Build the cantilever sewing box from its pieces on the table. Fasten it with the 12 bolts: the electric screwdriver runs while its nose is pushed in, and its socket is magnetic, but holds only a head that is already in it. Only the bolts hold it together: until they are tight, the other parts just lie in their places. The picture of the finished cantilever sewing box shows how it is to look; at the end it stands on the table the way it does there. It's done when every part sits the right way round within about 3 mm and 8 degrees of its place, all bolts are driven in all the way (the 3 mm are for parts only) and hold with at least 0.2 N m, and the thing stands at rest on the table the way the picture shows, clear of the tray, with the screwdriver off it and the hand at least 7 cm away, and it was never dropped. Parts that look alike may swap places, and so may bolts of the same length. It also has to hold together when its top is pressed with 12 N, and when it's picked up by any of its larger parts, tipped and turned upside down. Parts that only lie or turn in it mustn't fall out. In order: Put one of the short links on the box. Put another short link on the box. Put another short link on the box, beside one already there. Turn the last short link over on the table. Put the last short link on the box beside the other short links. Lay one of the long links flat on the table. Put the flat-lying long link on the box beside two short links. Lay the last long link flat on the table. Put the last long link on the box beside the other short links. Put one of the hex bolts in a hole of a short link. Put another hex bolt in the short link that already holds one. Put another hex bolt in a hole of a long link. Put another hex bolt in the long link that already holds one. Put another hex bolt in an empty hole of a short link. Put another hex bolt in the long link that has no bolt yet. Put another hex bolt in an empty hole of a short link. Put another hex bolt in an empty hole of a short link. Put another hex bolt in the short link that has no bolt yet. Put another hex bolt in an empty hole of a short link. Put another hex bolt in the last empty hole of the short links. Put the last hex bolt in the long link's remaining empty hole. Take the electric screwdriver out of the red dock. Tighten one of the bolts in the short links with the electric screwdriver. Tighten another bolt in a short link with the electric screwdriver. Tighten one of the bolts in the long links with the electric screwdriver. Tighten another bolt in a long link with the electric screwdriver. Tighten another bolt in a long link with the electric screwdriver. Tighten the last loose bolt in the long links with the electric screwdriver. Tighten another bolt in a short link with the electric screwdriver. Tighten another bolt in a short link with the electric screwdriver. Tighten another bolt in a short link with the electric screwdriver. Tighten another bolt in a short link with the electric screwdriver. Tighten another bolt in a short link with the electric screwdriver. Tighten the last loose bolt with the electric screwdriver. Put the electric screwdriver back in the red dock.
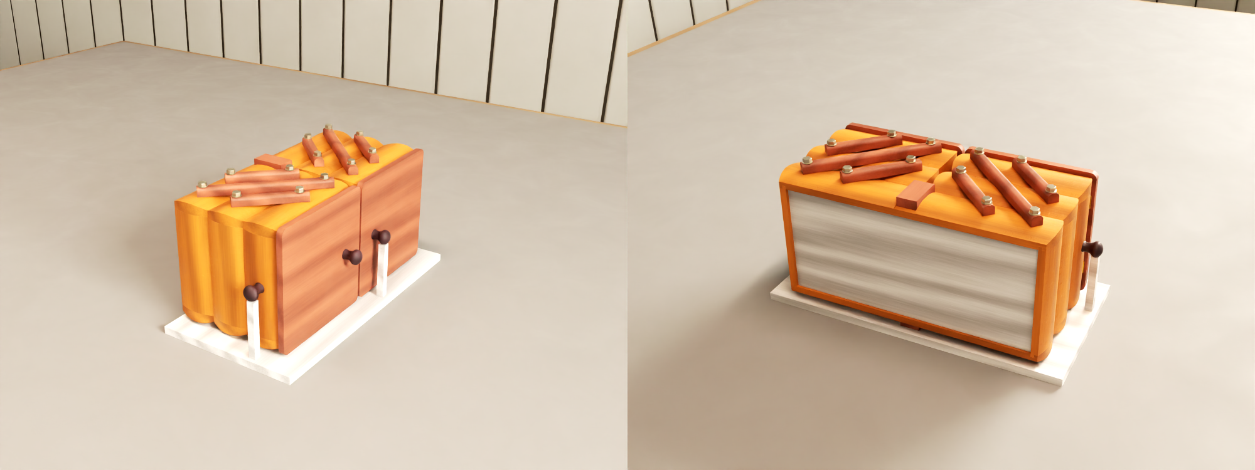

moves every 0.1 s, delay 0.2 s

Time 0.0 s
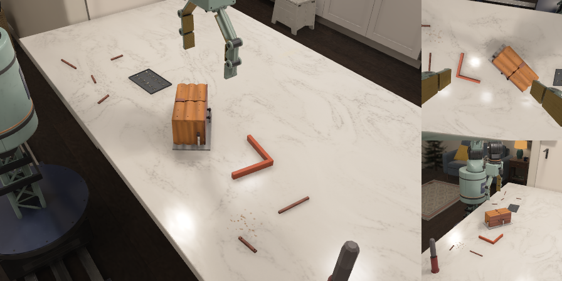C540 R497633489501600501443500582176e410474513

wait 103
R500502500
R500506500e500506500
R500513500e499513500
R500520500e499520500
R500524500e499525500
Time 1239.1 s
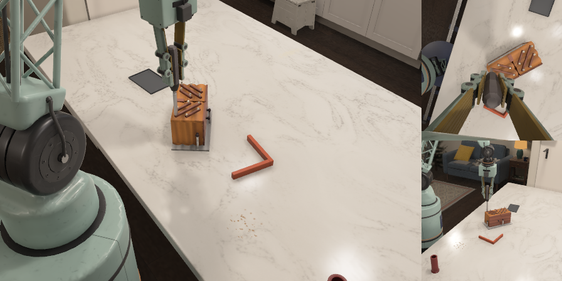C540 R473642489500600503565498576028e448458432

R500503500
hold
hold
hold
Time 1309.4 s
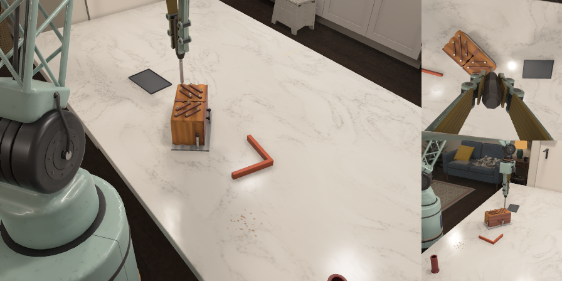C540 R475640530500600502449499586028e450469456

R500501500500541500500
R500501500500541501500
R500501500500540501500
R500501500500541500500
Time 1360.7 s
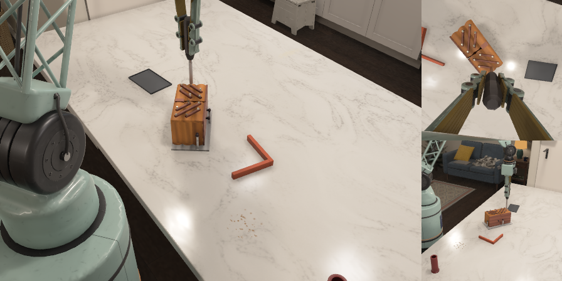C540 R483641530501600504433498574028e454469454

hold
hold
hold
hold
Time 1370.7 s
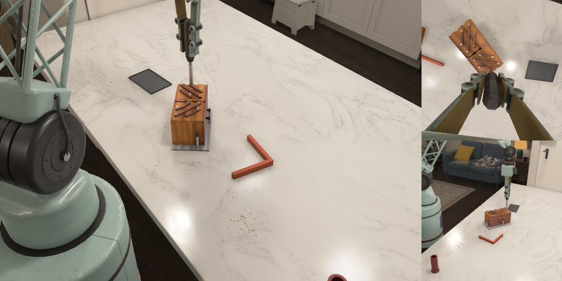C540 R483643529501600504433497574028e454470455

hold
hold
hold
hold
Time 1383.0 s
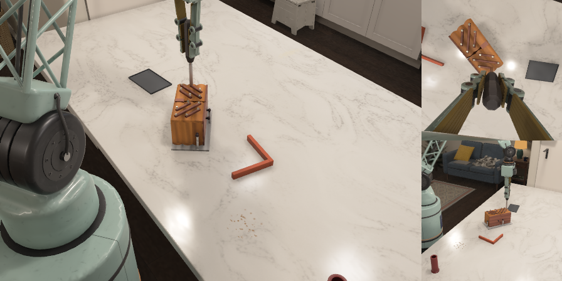C540 R483643529501600504433498574029e454470456

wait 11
R500502500499499501500
R500500500499498501500
R499500499500497500500
R499499499501497500500
R499498499500498500500
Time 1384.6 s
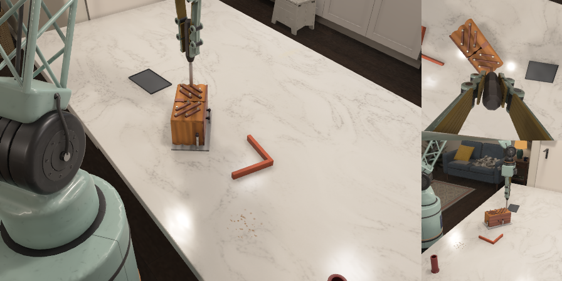C540 R483643530500600503432498573029e454470456

R500499501
R500497500
R501496499
R500495499
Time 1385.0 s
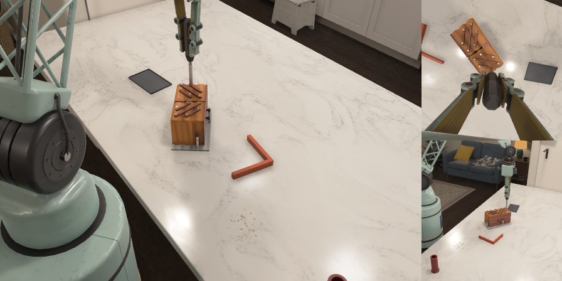C540 R482642530500600504430498571029e454469455

R500495500
hold
hold
hold
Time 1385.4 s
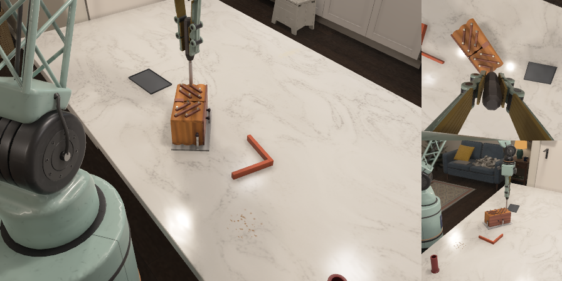C540 R483641529501600504430498571029e454469454

hold
hold
hold
hold
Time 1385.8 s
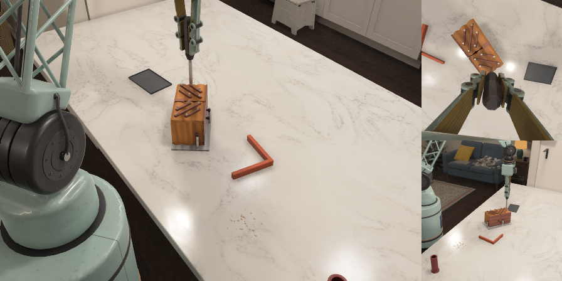C540 R483641529501600504430498571029e453469454

hold
hold
hold
hold
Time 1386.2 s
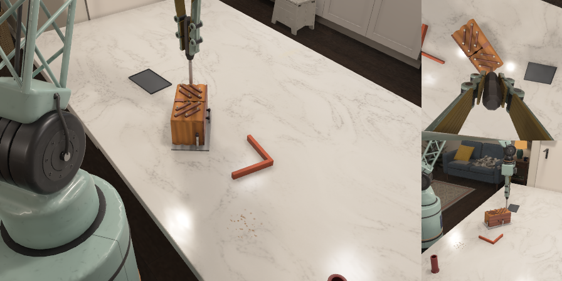C540 R483641529501600504430498571029e453469454

hold
hold
hold
hold
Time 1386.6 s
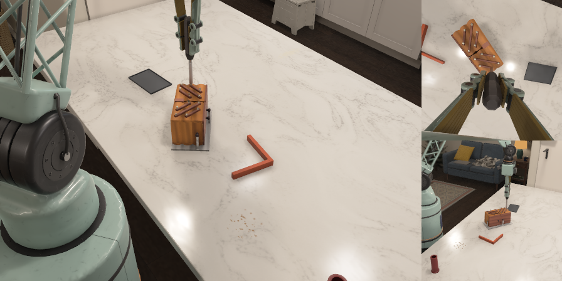C540 R483641529501600504430498571029e453469454

hold
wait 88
R501496499
R504494496
R510495489
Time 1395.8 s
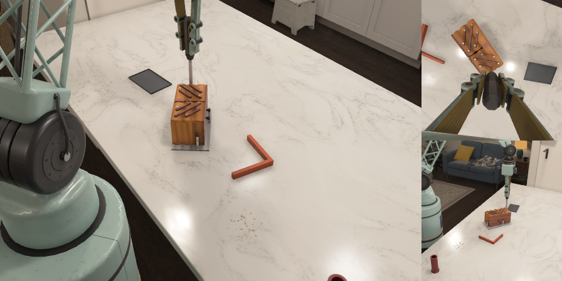C540 R483641529501600504430498571029e453469454

R514498484
R515500483
R512499486
R507500492
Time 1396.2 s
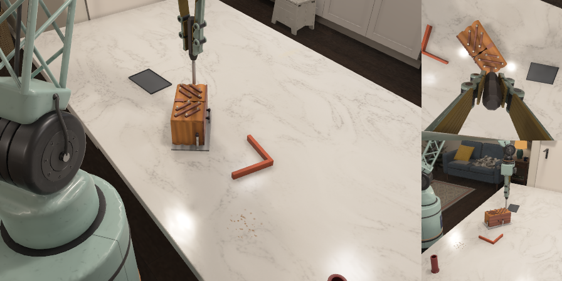C540 R487639524500600505430497571029e456467450

R503500496
hold
R500501500
hold
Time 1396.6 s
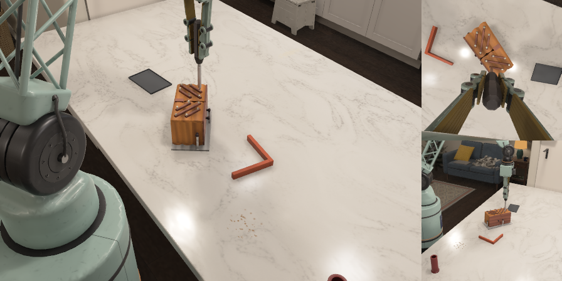C540 R490640521501600504430497571029e457467449

R500502500500502500500
R499501500500510500500
R499501500500519500500
R500502500500529500500
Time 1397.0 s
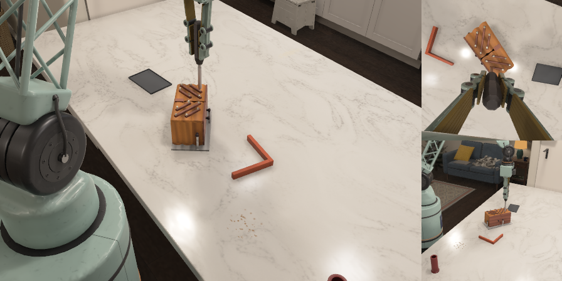C540 R490640522501600504431498572029e457467450

R500502500500537500500
R500502500500540500500
R500500501500539500500
R500501501500539500500
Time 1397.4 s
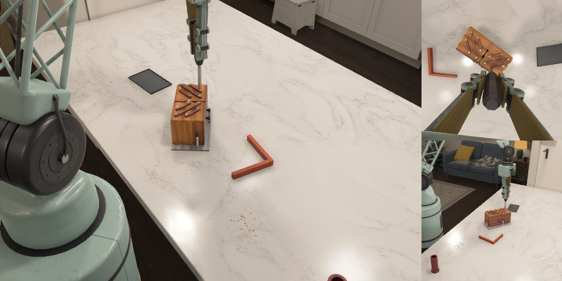C540 R490641521502600503472498596029e456467450

R500501501500539500500
R500501500500539500500
R500501500500539500500
R500501501500536500500
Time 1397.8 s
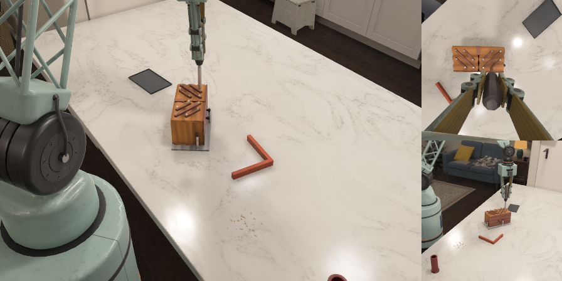C540 R489641522503600502523498597029e456468451

R500501501500529500500
R500501501500520500500
hold
R500501500500502500500
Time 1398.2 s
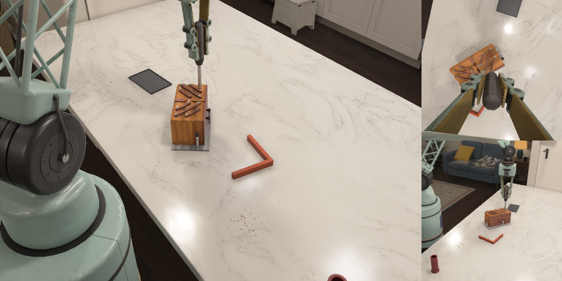C540 R489641522504600500571498570029e456468452

hold
hold
hold
hold
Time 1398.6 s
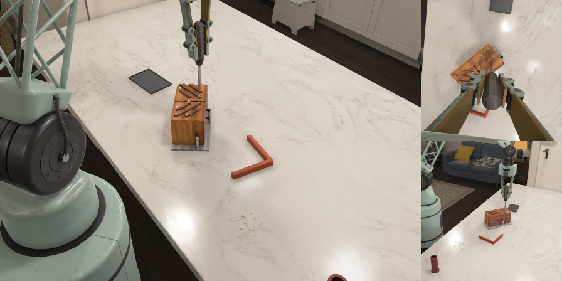C540 R489641522503600500574498567029e456468452

hold
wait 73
R500502500500500500500
hold
R500503500
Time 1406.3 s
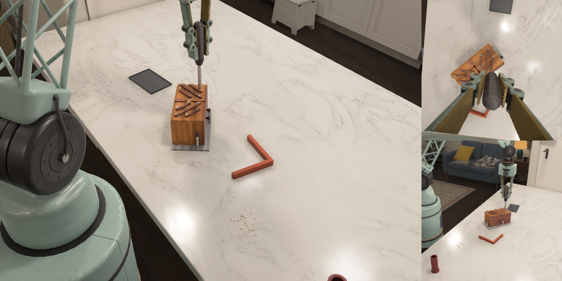C540 R489641522503600500575498567029e456468452

R500504501
R500504501
R500504500
hold
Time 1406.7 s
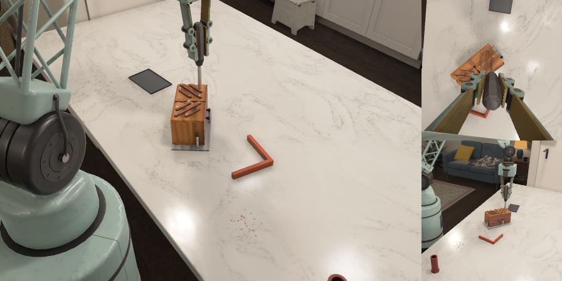C540 R489642522504600500575497566029e456468452

R500504500
hold
hold
R500504500
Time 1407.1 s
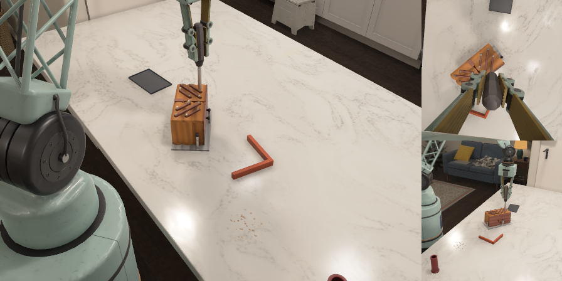C540 R489642522503600500575497566029e456468452

hold
hold
hold
hold
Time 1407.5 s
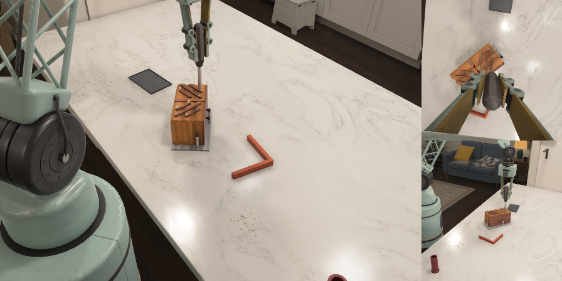C540 R489642522504600500575497566029e456469453

hold
hold
hold
hold
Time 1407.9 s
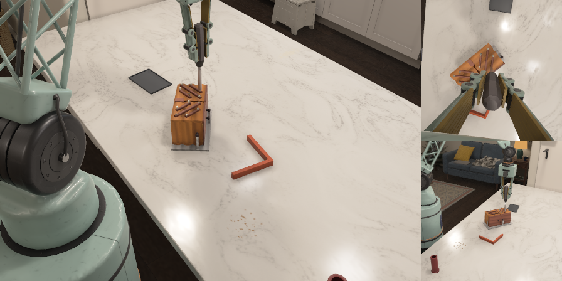C540 R489642522504600500575497566029e456469453

hold
hold
hold
hold
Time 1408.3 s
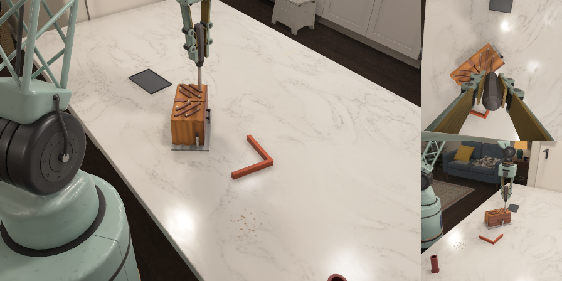C540 R489642522504600500575497566029e456469453

hold
hold
hold
hold
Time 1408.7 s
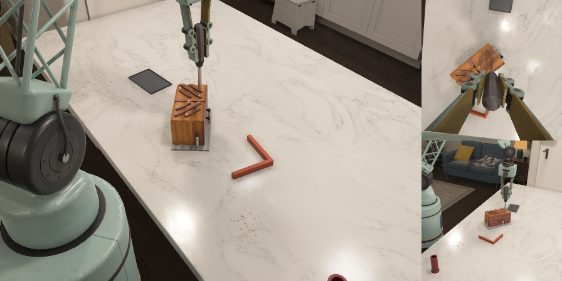C540 R489643522504600500575497566029e456469453

hold
hold
hold
hold
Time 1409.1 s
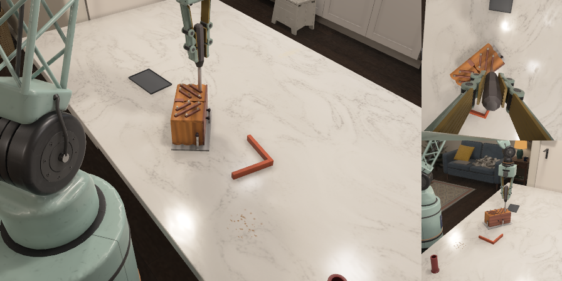C540 R489643522504600500575498566029e456469453

hold
hold
hold
hold
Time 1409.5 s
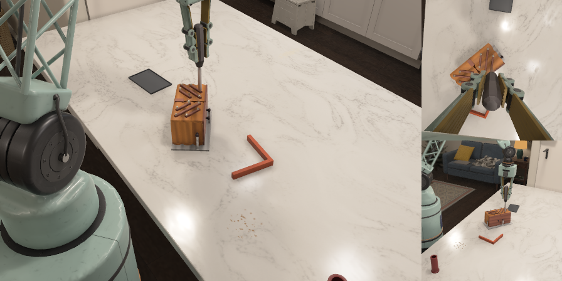C540 R489643522504600499575498566029e456469453

hold
hold
hold
hold
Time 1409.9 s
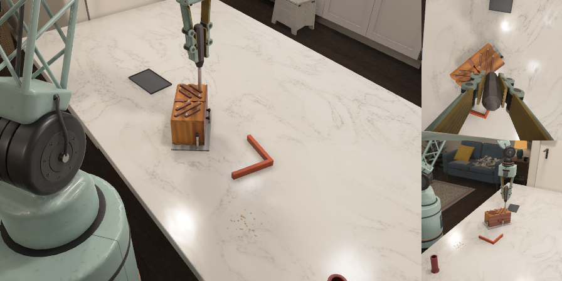C540 R489643522504600499575498566028e456469453

hold
hold
hold
hold
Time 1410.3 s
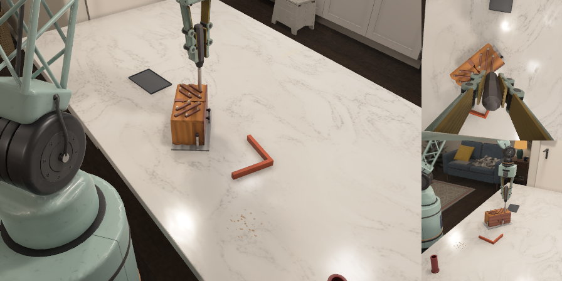C540 R489643522504600500575497566028e456469453

hold
hold
hold
hold
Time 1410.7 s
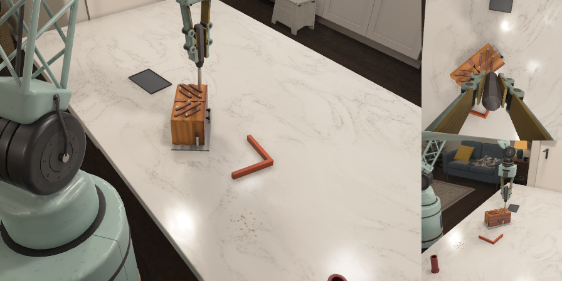C540 R489643522504600500575498566028e456469453

hold
hold
hold
hold
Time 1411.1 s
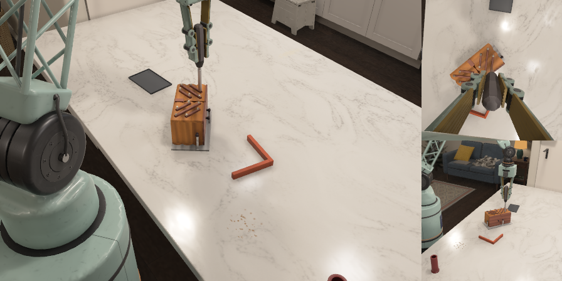C540 R489643522504600500575498566028e456469453

hold
hold
hold
hold
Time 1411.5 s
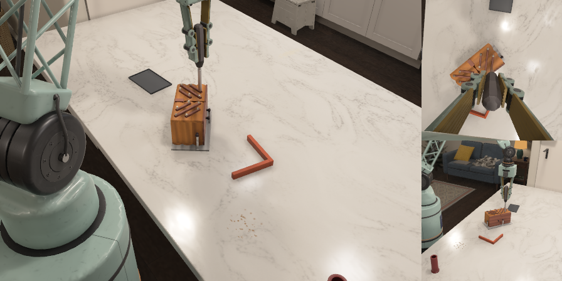C540 R489643522504600500575498566028e456469453

hold
hold
hold
hold
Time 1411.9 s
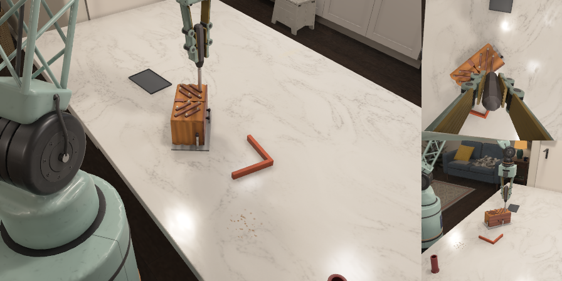C540 R489643522504600500575498566028e456469453

hold
hold
hold
hold
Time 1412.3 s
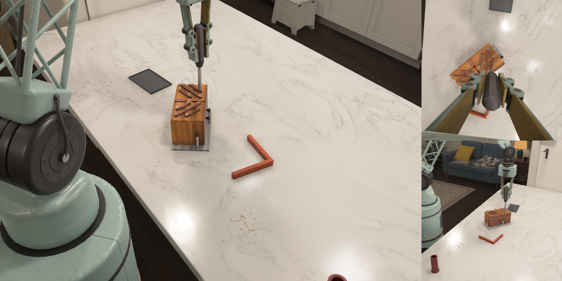C540 R489643522504600500575498566028e456469453

hold
hold
hold
hold
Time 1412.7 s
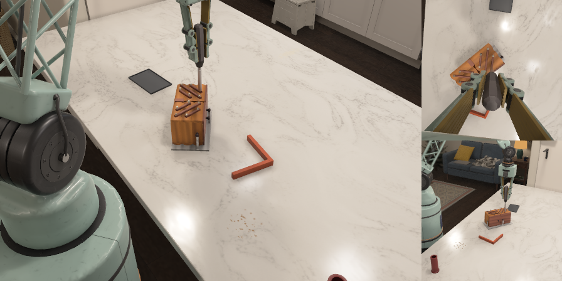C540 R489643522504600500575498566028e456469453

hold
hold
hold
hold
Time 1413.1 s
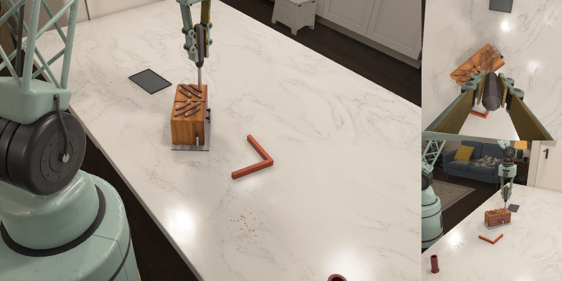C540 R489643522504600500575498566028e456469453

hold
hold
hold
hold
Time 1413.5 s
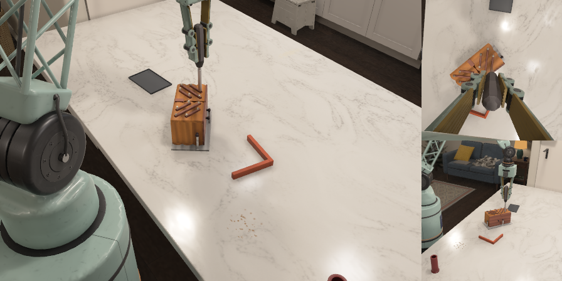C540 R489643522504600500575498566028e456469453

hold
hold
hold
hold
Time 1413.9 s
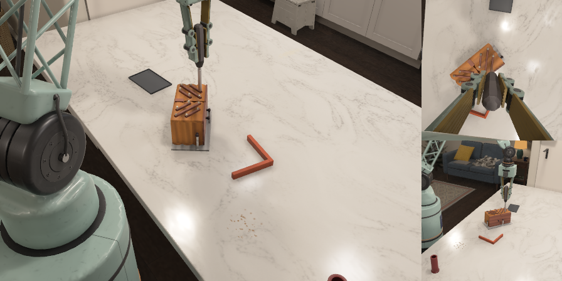C540 R489643522504600500575498566028e456469453

hold
hold
hold
hold
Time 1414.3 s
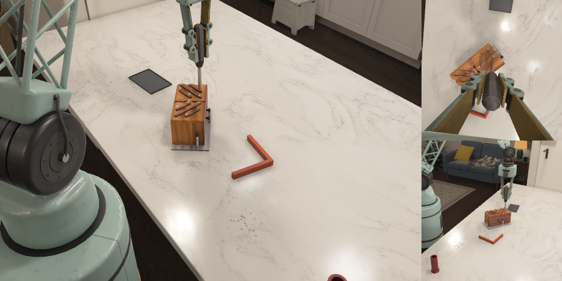C540 R489643522504600500575498566028e456469453

hold
hold
hold
hold
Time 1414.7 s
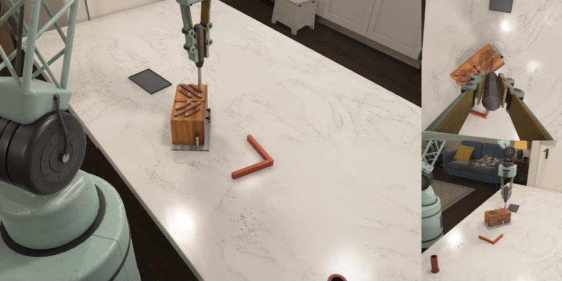C540 R489643522504600500575498566028e456469453

hold
hold
hold
hold
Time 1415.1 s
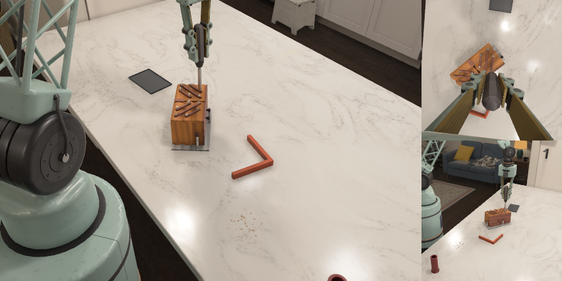C540 R489643522504600500575498566028e456469453

hold
hold
hold
hold
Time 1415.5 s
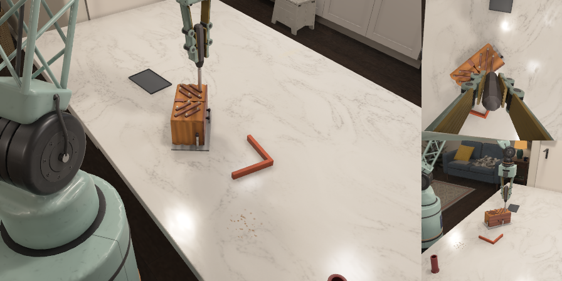C540 R489643522504600500575498566028e456469453

hold
hold
hold
hold
